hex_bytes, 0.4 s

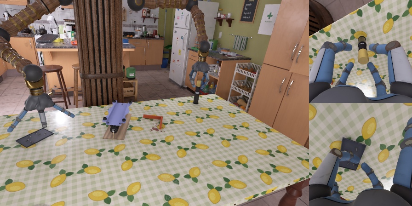R -550 561 867, 0 100 0, 56 0 -83, 13, tips 0 -16 163, 146 0 158, 0 16 163, -143 0 160. L 368 465 1412, 0 100 0, 73 0 68, 76, tips 0 48 179, 48 0 179, 0 -47 179, -47 0 179. Base. Camera 1394, 3 42 91, 100 -6 0

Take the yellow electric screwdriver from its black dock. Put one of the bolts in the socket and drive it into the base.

4387FF9447FD8065FFEF08008008008008008008008008008008008008007FB7FD8008008009BE800800800800800800800800800800800800800800800
